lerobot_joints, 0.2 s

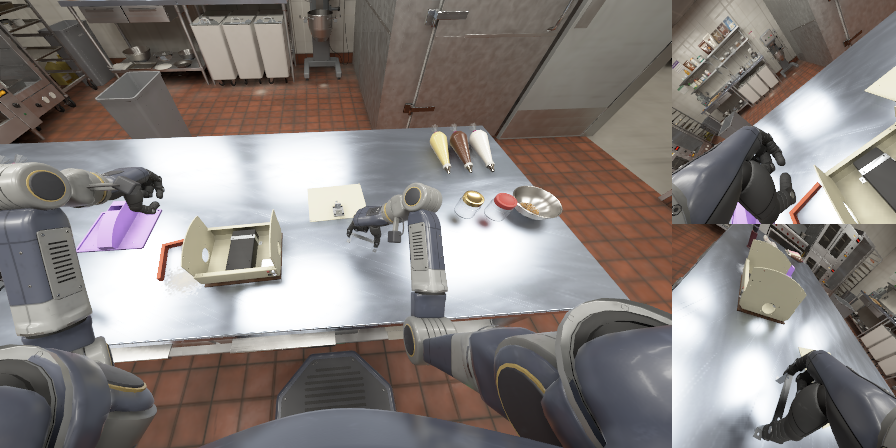R joints -1 22 5 92 33 -97 -55, 474 -114 88, -4 3 -100, 48 87 0, 49, tips 15 3 126, 15 90 127, 6 45 63, -10 43 56, -22 42 51. L joints 67 50 -42 102 46 -89 -2, 504 397 263, 14 0 -99, -99 0 -14, 3, tips 18 -34 106, 18 -60 108, 6 -44 74, -10 -40 66, -21 -39 60. Torso joints 580. Base. Camera 107 -4 672, 59 -5 -80, -7 -100 0
{"right_j1.pos": -1.2, "right_j2.pos": 21.9, "right_j3.pos": 5.1, "right_j4.pos": 92.2, "right_j5.pos": 32.8, "right_j6.pos": -97.2, "right_j7.pos": -54.8, "right_grip.pos": 51, "right_thumb_x.pos": 15.1, "right_thumb_y.pos": 3.3, "right_thumb_z.pos": 125.8, "right_index_x.pos": 15.2, "right_index_y.pos": 89.8, "right_index_z.pos": 127.0, "right_middle_x.pos": 6.3, "right_middle_y.pos": 44.8, "right_middle_z.pos": 62.9, "right_ring_x.pos": -10.1, "right_ring_y.pos": 42.8, "right_ring_z.pos": 55.8, "right_little_x.pos": -21.9, "right_little_y.pos": 41.9, "right_little_z.pos": 50.6, "left_j1.pos": 66.9, "left_j2.pos": 49.7, "left_j3.pos": -41.7, "left_j4.pos": 102.3, "left_j5.pos": 46.2, "left_j6.pos": -88.9, "left_j7.pos": -1.7, "left_grip.pos": 4, "left_thumb_x.pos": 17.6, "left_thumb_y.pos": -33.6, "left_thumb_z.pos": 106.1, "left_index_x.pos": 18.4, "left_index_y.pos": -60.1, "left_index_z.pos": 107.8, "left_middle_x.pos": 6.3, "left_middle_y.pos": -44.1, "left_middle_z.pos": 73.7, "left_ring_x.pos": -10.1, "left_ring_y.pos": -39.7, "left_ring_z.pos": 66.1, "left_little_x.pos": -21.3, "left_little_y.pos": -39.1, "left_little_z.pos": 59.6, "t1.pos": 579.7, "forward.pos": 0.0, "left.pos": 0.0, "turn_left.pos": 0.0}

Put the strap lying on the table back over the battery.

{"right_j1.pos": -1.7, "right_j2.pos": 26.3, "right_j3.pos": 4.6, "right_j4.pos": 95.8, "right_j5.pos": 33.2, "right_j6.pos": -103.7, "right_j7.pos": -50.0, "right_grip.pos": 35, "right_thumb_x.pos": 16.0, "right_thumb_y.pos": 21.6, "right_thumb_z.pos": 126.2, "right_index_x.pos": 15.9, "right_index_y.pos": 72.9, "right_index_z.pos": 127.3, "right_middle_x.pos": 6.3, "right_middle_y.pos": 44.6, "right_middle_z.pos": 63.0, "right_ring_x.pos": -10.6, "right_ring_y.pos": 42.2, "right_ring_z.pos": 56.4, "right_little_x.pos": -21.3, "right_little_y.pos": 42.0, "right_little_z.pos": 51.3, "left_j1.pos": 66.9, "left_j2.pos": 49.7, "left_j3.pos": -41.7, "left_j4.pos": 102.3, "left_j5.pos": 46.2, "left_j6.pos": -88.9, "left_j7.pos": -1.7, "left_grip.pos": 3, "left_thumb_x.pos": 17.6, "left_thumb_y.pos": -33.6, "left_thumb_z.pos": 106.1, "left_index_x.pos": 18.1, "left_index_y.pos": -59.3, "left_index_z.pos": 107.6, "left_middle_x.pos": 6.3, "left_middle_y.pos": -44.2, "left_middle_z.pos": 73.1, "left_ring_x.pos": -10.1, "left_ring_y.pos": -40.5, "left_ring_z.pos": 65.2, "left_little_x.pos": -21.2, "left_little_y.pos": -39.1, "left_little_z.pos": 59.3, "t1.pos": 579.7, "forward.pos": 0.0, "left.pos": 0.0, "turn_left.pos": 0.0}
